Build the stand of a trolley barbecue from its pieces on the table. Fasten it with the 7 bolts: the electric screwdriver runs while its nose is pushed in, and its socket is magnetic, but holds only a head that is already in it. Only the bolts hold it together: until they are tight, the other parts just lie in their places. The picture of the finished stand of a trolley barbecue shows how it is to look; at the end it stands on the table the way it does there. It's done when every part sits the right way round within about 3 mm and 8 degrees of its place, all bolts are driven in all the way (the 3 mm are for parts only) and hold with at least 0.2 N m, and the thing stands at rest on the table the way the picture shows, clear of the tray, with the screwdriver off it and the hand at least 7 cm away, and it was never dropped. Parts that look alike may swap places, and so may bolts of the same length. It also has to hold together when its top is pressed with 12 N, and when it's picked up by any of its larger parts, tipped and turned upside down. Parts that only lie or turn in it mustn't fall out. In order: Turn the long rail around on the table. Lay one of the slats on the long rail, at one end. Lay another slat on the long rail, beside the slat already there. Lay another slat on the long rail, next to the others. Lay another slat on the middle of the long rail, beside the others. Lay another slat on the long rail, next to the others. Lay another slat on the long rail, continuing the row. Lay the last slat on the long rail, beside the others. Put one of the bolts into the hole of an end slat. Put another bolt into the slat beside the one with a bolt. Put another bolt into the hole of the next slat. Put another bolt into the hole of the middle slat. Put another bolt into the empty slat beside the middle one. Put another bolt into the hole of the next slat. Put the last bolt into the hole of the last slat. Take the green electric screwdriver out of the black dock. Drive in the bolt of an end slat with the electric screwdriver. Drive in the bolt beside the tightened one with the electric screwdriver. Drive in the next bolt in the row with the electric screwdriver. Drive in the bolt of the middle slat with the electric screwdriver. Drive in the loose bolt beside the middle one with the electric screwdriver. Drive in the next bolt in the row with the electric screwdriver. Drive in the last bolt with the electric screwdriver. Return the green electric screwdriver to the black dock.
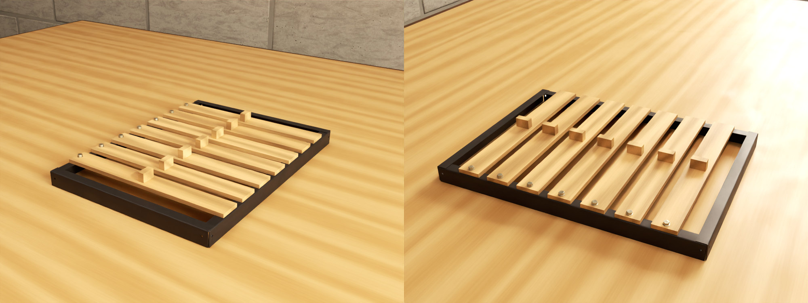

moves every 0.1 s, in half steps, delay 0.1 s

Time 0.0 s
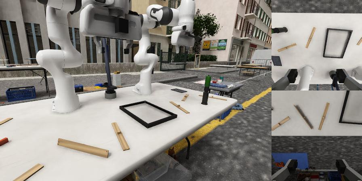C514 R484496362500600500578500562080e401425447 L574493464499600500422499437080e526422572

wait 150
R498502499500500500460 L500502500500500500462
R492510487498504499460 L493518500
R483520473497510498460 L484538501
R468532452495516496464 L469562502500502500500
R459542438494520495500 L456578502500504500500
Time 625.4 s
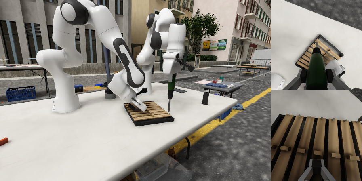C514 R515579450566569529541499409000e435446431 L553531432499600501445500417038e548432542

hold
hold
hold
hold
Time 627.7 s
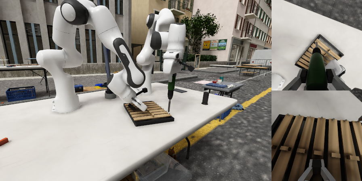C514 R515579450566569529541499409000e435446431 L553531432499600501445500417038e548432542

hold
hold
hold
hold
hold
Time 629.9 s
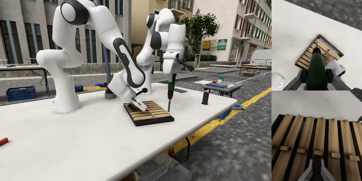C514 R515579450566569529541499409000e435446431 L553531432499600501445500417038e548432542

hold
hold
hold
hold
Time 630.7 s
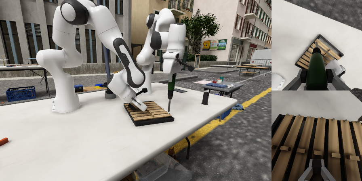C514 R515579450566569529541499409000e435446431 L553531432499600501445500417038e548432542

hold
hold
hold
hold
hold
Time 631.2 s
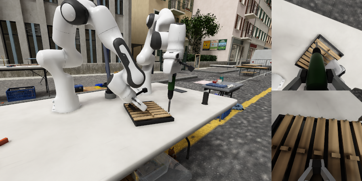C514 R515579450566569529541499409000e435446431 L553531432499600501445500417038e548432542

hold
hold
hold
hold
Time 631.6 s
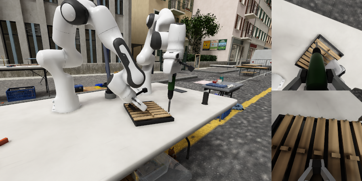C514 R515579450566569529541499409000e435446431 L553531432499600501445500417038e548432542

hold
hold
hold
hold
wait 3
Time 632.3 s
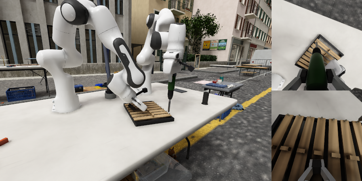C514 R515579450566569529541499409000e435446431 L553531432499600501445500417038e548432542

hold
hold
hold
hold
hold
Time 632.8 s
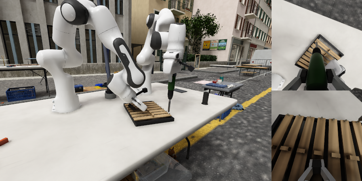C514 R515579450566569529541499409000e435446431 L553531432499600501445500417038e548432542

hold
hold
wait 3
L501500498
L505504496
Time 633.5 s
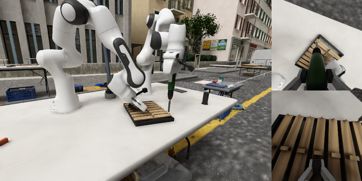C514 R515579450566569529541499409000e435446431 L553531432499600501445500417038e549432541

L509506494
L506506495
L502506497
L500506500
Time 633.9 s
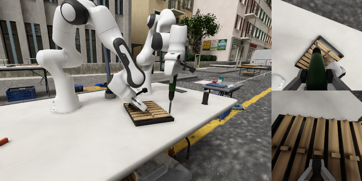C514 R515579450566569529541499409000e435446431 L554532431499600501445500417038e550433540

L502504501
L500504500
L501504498
L502504501
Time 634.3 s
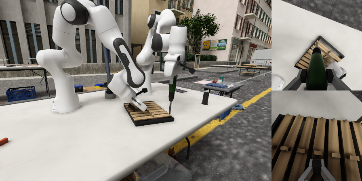C514 R515579450566569529541499409000e435446431 L554533431499600501445500417038e551433540

L502504501
L502508501
L500510500
L502510501
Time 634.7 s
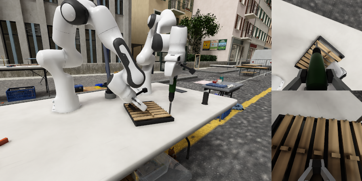C514 R515579450566569529541499409000e435446431 L554534431498600501445500417038e551434540

L502510501
L502512501
hold
Le510504500
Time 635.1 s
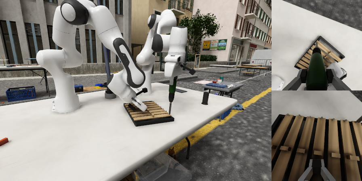C514 R515579450566569529541499409000e435446431 L554535431498600501445500417038e551434539

hold
hold
L500508503
hold
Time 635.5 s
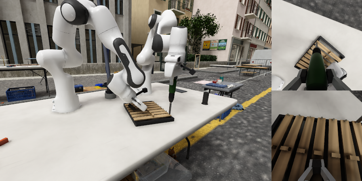C514 R515579450566569529541499409000e435446431 L554535431498600501445500417038e552434540

hold
L502508501
L502510501
hold
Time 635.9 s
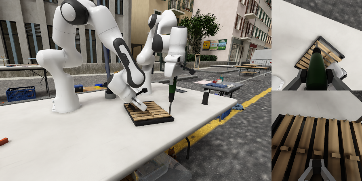C514 R515579450566569529541499409000e435446431 L554535431498600501445500417038e552434540

L500510503
hold
L499510502
L500510500
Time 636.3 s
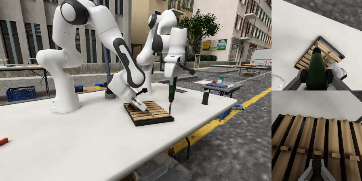C514 R515579450566569529541499409000e435446431 L554535431498600501445500416038e552434540

L502510501
hold
hold
L499510502
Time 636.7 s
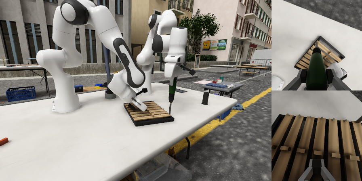C514 R515579450566569529541499409000e435446431 L554535431498600501445500416038e552434539

hold
hold
hold
hold
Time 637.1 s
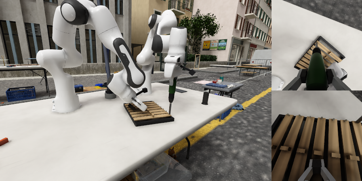C514 R515579450566569529541499409000e435446431 L554535431498600501445500417038e552434539

hold
hold
hold
hold
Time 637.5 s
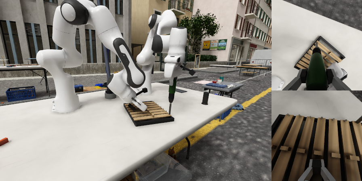C514 R515579450566569529541499409000e435446431 L554535431498600501445500416038e552434539

hold
L502510501
hold
L500510503
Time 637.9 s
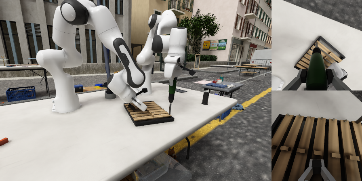C514 R515579450566569529541499409000e435446431 L554536431498600501445500416038e553434539

L502510501
hold
hold
hold
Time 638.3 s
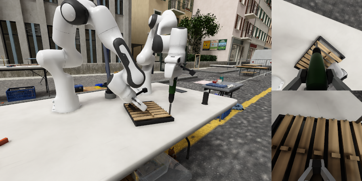C514 R515579450566569529541499409000e435446431 L554536431498600501445500416038e553434539

hold
hold
hold
hold
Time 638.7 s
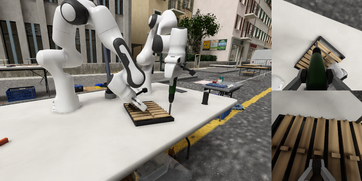C514 R515579450566569529541499409000e435446431 L554536431498600501445500416038e553434539

hold
hold
hold
hold
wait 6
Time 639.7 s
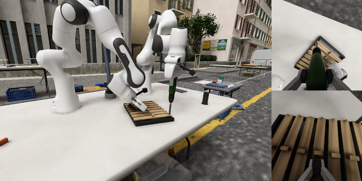C514 R515579450566569529541499409000e435446431 L554536431498600501445500417038e553434539

hold
hold
hold
hold
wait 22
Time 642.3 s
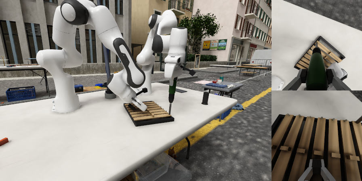C514 R515579450566569529541499409000e435446431 L554536431498600501445500417038e553434539

hold
hold
hold
hold
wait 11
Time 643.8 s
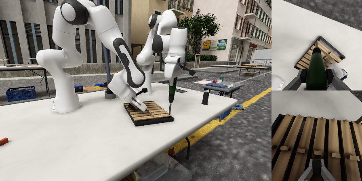C514 R515579450566569529541499409000e435446431 L554536431498600501445500417038e553434539

hold
hold
hold
hold
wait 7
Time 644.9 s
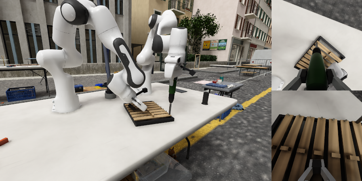C514 R515579450566569529541499409000e435446431 L554536431498600501445500417038e553434539

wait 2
L500506503
L499488502
L494472508
L487466525
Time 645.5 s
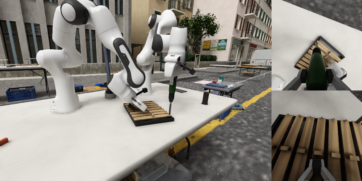C514 R515579450566569529541499409000e435446431 L554533432499600501445500417038e551433541

L481468539
L483484540
L489498532501500498500
L497502518
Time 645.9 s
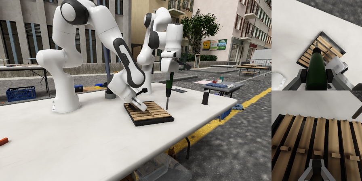C514 R515579450566569529541499409000e435446431 L551530439499600500445500417038e542428547

hold
hold
hold
hold
hold
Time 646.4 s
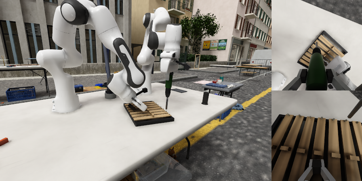C514 R515579450566569529541499409000e435446431 L551530440499600501445500417038e542428548

hold
hold
hold
hold
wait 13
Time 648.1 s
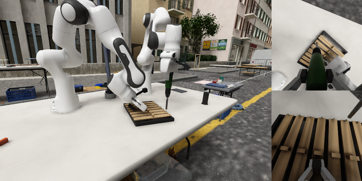C514 R515579450566569529541499409000e435446431 L551530440499600501445500417038e542428547

hold
hold
hold
hold
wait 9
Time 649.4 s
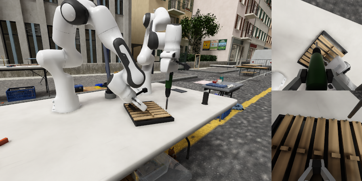C514 R515579450566569529541499409000e435446431 L551530440499600501445500417038e542428547

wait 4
L500500500
L500510500
L500516500
L500514500
L500506500
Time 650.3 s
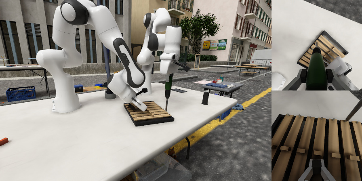C514 R515579450566569529541499409000e435446431 L550533440499600501445500417038e543429546

L502504501
L502504501
L502504501
L502502501
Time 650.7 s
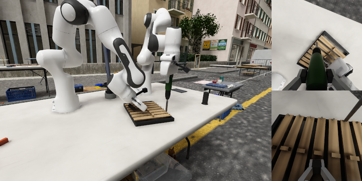C514 R515579450566569529541499409000e435446431 L551533440500600501445501417038e544429546

L500506503
L500508503
L500508500
L500508500
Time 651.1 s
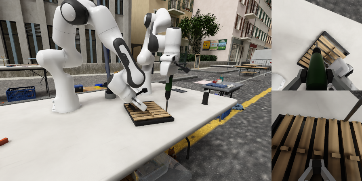C514 R515579450566569529541499409000e435446431 L551534440499600501445500417038e544429546

L500510500
L500510500
hold
hold
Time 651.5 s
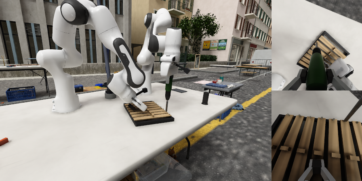C514 R515579450566569529541499409000e435446431 L551534440499600501445500417038e545429546

hold
hold
hold
hold
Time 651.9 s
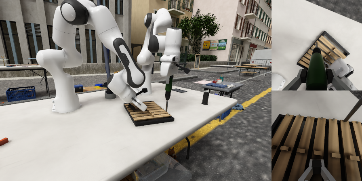C514 R515579450566569529541499409000e435446431 L551535440499600501445500417038e545429546

hold
L502510501
hold
L502510501
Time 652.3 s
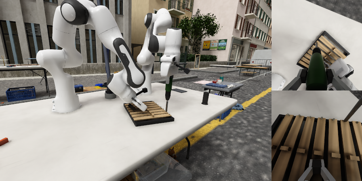C514 R515579450566569529541499409000e435446431 L551535440499600501445500417038e545429546

hold
hold
L500510500
hold
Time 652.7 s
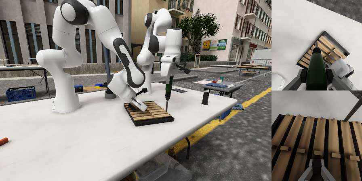C514 R515579450566569529541499409000e435446431 L551535440499600501445500416038e545429545

hold
hold
L499510502
hold
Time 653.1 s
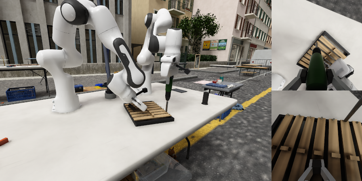C514 R515579450566569529541499409000e435446431 L551535440499600501445500416038e545429545

hold
hold
L499510502
hold
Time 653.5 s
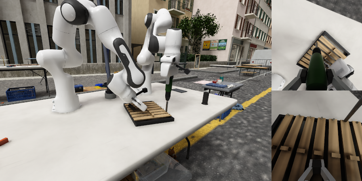C514 R515579450566569529541499409000e435446431 L551535440499600501445500416038e545429545

L500510500
hold
hold
hold
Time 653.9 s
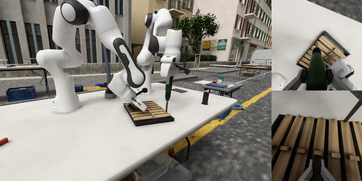C514 R515579450566569529541499409000e435446431 L551536440499600501445501417038e545430545

hold
hold
hold
hold
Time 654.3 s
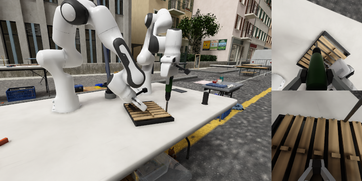C514 R515579450566569529541499409000e435446431 L551536440499600501446500416038e545429545

L499510502
hold
L500510503
hold
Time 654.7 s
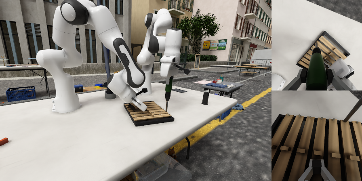C514 R515579450566569529541499409000e435446431 L551536440499600501445500416038e545429545

hold
hold
hold
hold
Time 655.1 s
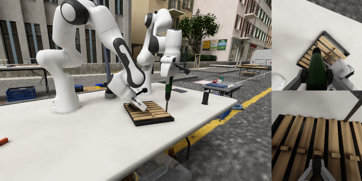C514 R515579450566569529541499409000e435446431 L551536440499600501445500416038e545429545

hold
hold
hold
hold
